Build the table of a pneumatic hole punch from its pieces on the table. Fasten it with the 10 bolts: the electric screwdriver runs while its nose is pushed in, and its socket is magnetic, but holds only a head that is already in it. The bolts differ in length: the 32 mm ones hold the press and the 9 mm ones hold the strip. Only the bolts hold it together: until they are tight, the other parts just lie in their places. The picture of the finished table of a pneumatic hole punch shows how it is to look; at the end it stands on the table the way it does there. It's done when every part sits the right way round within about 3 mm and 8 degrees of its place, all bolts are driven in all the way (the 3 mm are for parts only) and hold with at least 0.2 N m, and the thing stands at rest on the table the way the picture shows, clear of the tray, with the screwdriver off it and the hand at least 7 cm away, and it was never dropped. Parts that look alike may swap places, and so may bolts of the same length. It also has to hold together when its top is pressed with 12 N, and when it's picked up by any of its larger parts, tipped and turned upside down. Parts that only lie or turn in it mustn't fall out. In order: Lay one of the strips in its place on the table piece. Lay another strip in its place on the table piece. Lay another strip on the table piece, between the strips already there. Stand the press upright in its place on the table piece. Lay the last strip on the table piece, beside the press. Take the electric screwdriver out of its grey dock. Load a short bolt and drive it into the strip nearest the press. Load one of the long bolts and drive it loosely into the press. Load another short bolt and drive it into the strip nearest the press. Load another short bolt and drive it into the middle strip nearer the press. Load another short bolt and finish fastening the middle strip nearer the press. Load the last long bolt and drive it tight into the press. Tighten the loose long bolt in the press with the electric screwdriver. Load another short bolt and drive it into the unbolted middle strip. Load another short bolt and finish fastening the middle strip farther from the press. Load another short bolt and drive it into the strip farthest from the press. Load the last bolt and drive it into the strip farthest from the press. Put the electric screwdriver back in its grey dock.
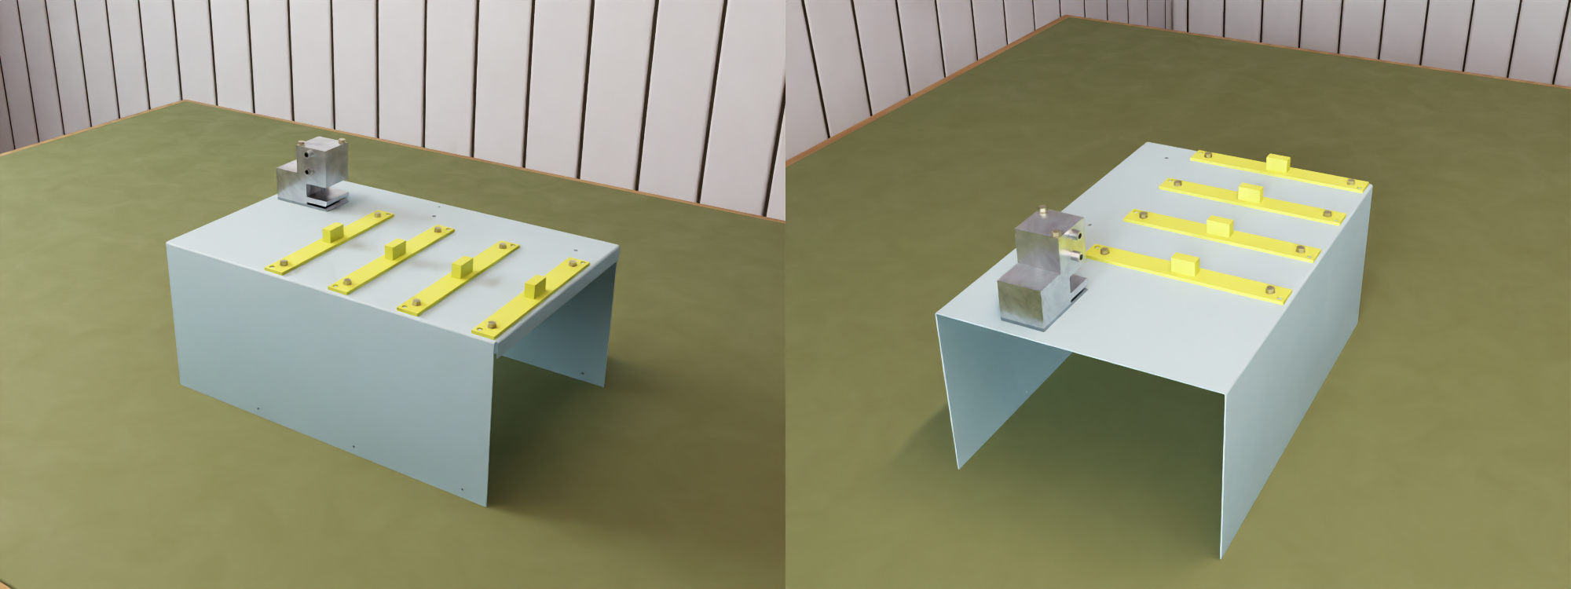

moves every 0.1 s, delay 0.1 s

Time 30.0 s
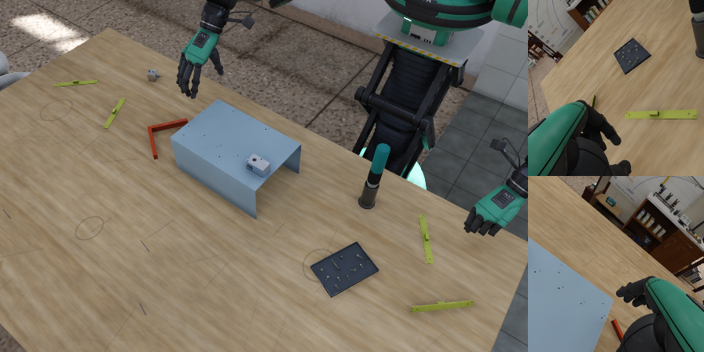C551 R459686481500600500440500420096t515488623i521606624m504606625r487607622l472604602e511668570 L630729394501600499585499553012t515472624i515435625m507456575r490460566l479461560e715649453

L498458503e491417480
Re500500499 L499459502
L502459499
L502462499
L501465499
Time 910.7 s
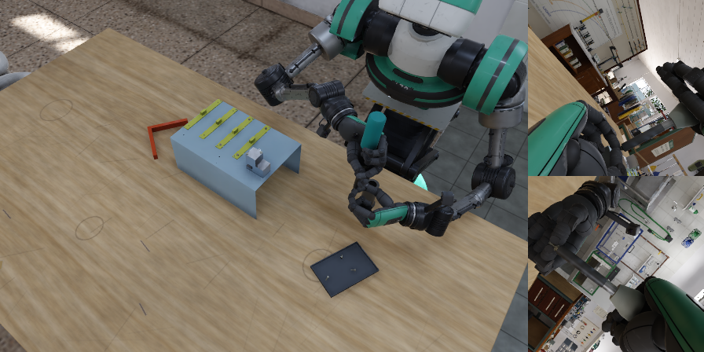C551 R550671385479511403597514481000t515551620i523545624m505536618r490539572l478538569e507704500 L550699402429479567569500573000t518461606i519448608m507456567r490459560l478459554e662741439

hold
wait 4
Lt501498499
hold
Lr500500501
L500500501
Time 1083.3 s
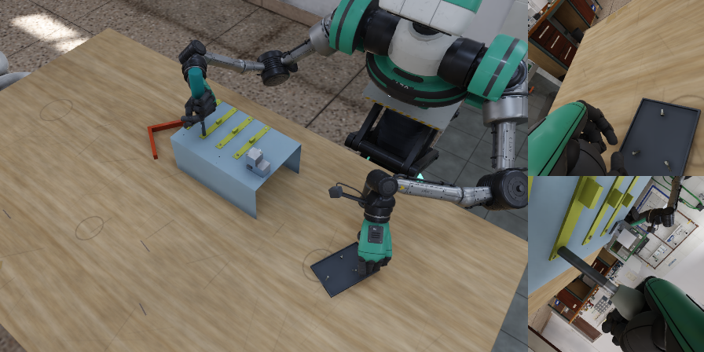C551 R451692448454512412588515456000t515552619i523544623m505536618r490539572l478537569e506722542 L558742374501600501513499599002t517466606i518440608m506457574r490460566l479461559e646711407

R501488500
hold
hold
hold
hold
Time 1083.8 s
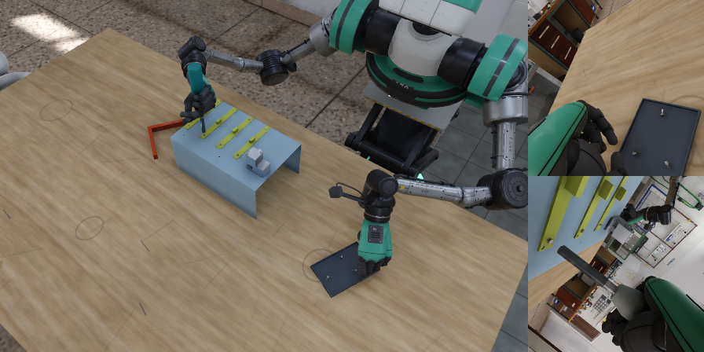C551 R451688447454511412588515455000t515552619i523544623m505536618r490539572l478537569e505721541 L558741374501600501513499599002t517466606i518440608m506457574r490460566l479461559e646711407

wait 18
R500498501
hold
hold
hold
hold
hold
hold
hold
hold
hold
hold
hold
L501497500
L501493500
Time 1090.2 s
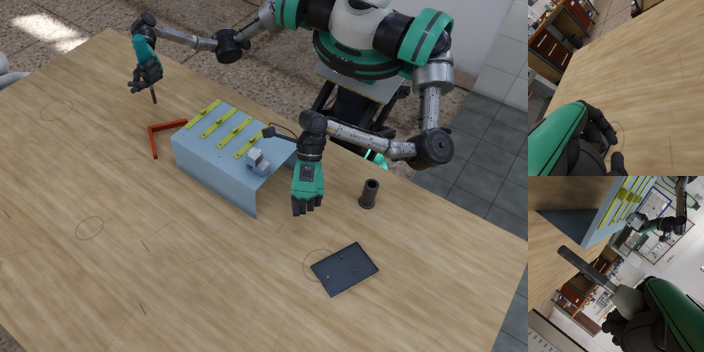C551 R412688478454511412588515455000t515552619i523544623m505536618r490539572l478537569e467720571 L519723404501600501512499599002t517466606i518440608m506457574r490460566l479461559e604704434

hold
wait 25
Ri491477485
hold
hold
Le505488495
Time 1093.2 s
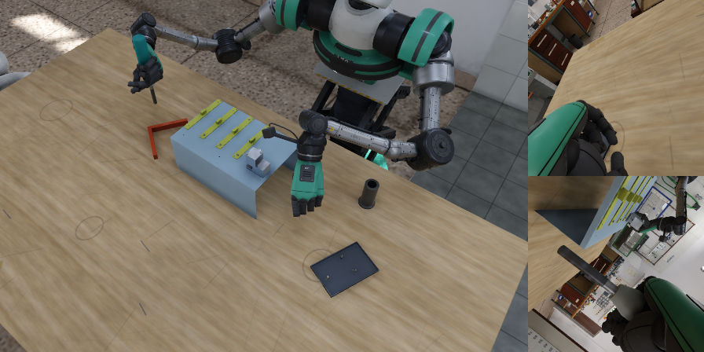C551 R412688477454511412588515455000t515552619i523544623m505536618r490539572l478537569e467720571 L520723404501600501512499599002t517466606i518440608m506457574r490460566l479461559e604704434

Le509475490
Le511467488
Le510466490
Le508466492
Le506466494
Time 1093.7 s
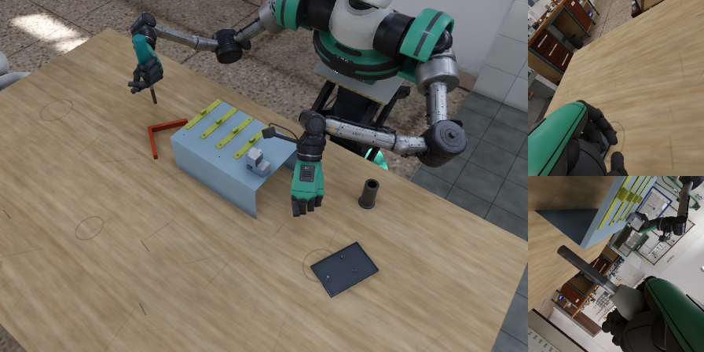C551 R412688477454511412588515455000t515552619i523544624m505536618r490539572l478537569e467720571 L520723404501600501512499599002t517466606i518440608m506457574r490460566l479461559e608692430

Le505466495
Le503465497
Le502465499
Le500465501
Le498466503
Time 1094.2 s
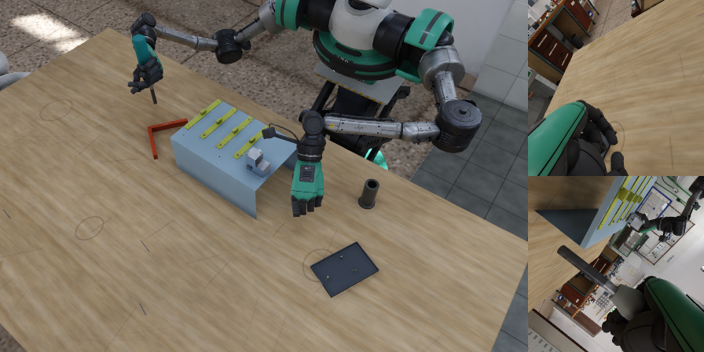C551 R412688477454511412588515455000t515552619i523544624m505536618r490539572l478537569e467720571 L519723404501600501512499599002t517466606i518440608m506457574r490460566l479461559e610675428

L500499501e497466504
Le495464506
Le495472506
hold
hold
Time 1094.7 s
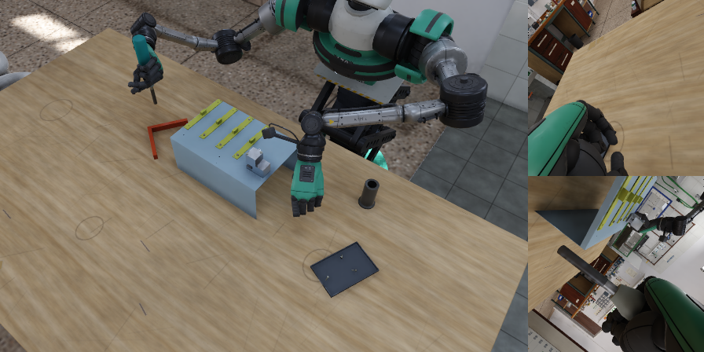C551 R412688477454511412588515455000t515552619i523544624m505536618r490539572l478537569e467721571 L519723404501600501512499599002t517466606i518440608m506457574r490460566l479461559e608658430

hold
L501499500
hold
hold
hold
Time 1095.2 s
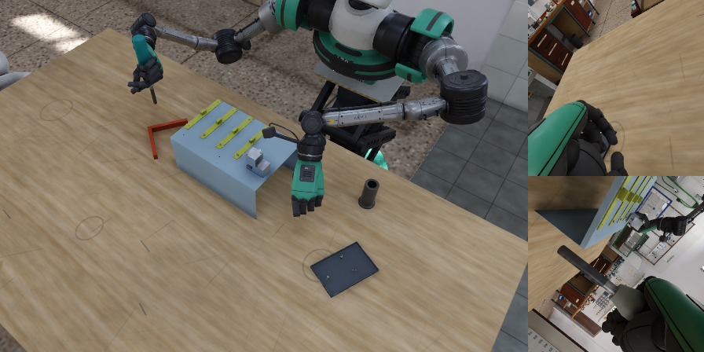C551 R412688477454511412588515455000t515552619i523544624m505536618r490539572l478537569e467721571 L520723404501600501512499599002t517466606i518440608m506457574r490460566l479461559e608657431

hold
L501500500500497501500
L502501499499492501500
L505502498498485502500
L508504497498478504500e490500501
L511505495498474505500
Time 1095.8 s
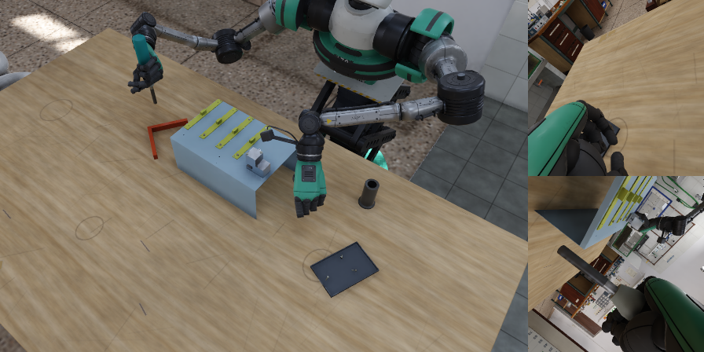C551 R412688477454511412588515455000t515552619i523544624m505536618r490539572l478537569e467721571 L521724403498600499497501600002t517466606i518440608m506457574r490460566l479461559e607657431

L513506495497474504500
L515509494497475503500
L517510492497475504500
L520512491498476504500e499506498
L523512490498477504500
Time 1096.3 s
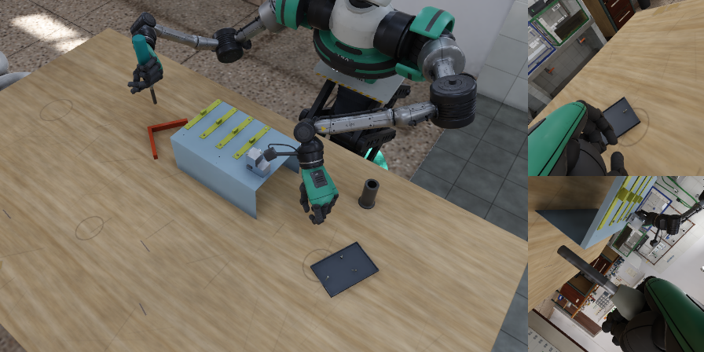C551 R412688477454511412588515455000t515552619i523544624m505536618r490539572l478537569e467720571 L527727400492599493457503590002t517466606i518440608m506457574r490460566l479461559e604660430

L526514487498477503500
L530514484498475504500
L535519483498474504500e509511498
L537520483498475504500
L531517485498479503500
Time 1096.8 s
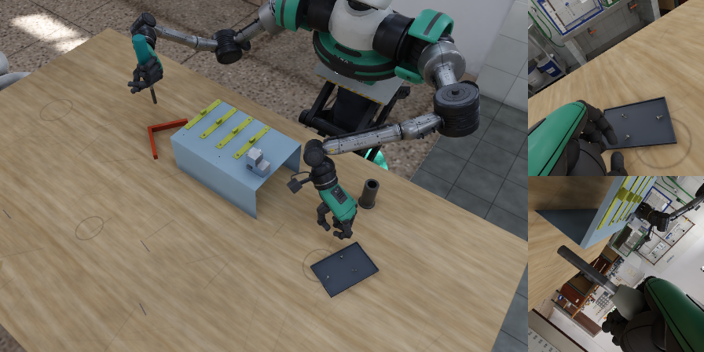C551 R412688477454511412588515455000t515552619i523544624m505536618r490539572l478537569e467721571 L543736390490598485420501559002t517466606i518440608m506457574r490460566l479461559e607664429

L522514490498485502500
L510506495499492501500
hold
L501500500500499500500
hold
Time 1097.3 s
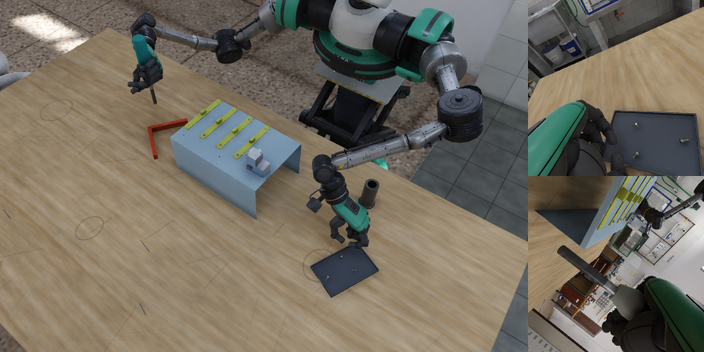C551 R412688477454511412588515455000t515552619i523544624m505536618r490539572l478537569e467720571 L550741386490598481410499543002t517466606i518440608m506457574r490460566l479461559e610668428

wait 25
Ri490476484
hold
hold
hold
L500501500
L500506498500498500500
L500513496500496500500
L498519494500495500500
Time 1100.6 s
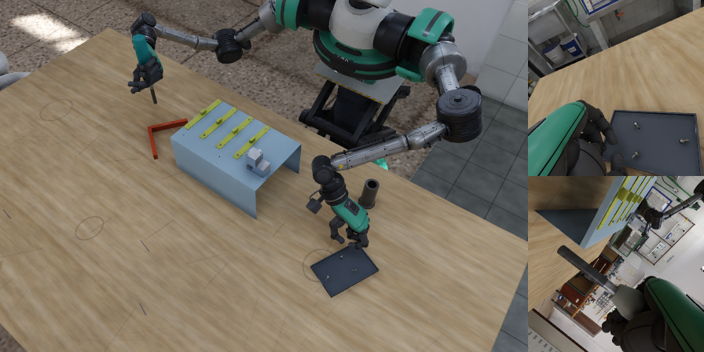C551 R412688477454511412588515455000t515552619i523544623m505536618r490539572l478537569e467720571 L550742386491598481409499542002t517466606i518440608m506457574r490460566l479461559e609669428

L498520495500496500500e487508500
Ri490476484 L499516497499497500500
L500510499
hold
hold
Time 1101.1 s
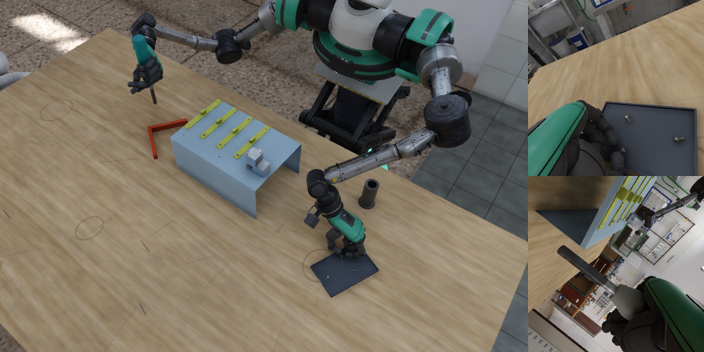C551 R412688477454511412588515455000t515552619i523544623m505536618r490539572l478537569e467721571 L550751384492598480407500536002t517466606i518440608m506457574r490460566l479461559e604673429

hold
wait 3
L501500500
L501502500
L500504500
Rt514522486 L500504500
